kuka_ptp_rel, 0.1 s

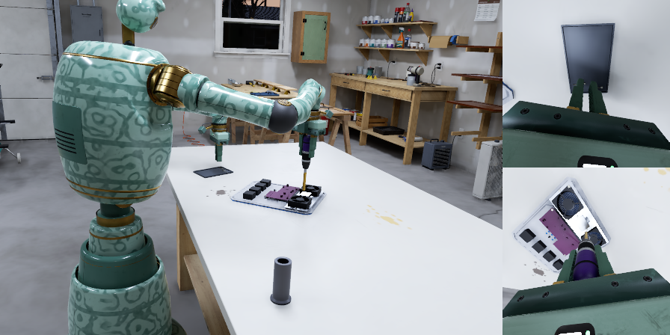R joints 70 62 -54 90 120 -123 -110, 503 -421 191, 0 1 -100, -7 -100 -1, 32. L joints 78 13 -86 69 102 -100 62, 544 59 64, -1 0 -100, 42 91 0, 12. Torso joints 306. Base. Camera -716 -1223 557, 72 63 -28, 66 -75 4

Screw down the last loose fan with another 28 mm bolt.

R: PTP_REL {A1 0.28, A2 0.07, A3 -0.05, A4 0.05, A5 0.35, A6 -0.32, A7 0.21}
R: GRIP(0.1)
L: PTP_REL {A1 -0.64, A2 -1.02, A3 0.72, A4 -1.62, A5 -0.92, A6 0.00, A7 -10.00}
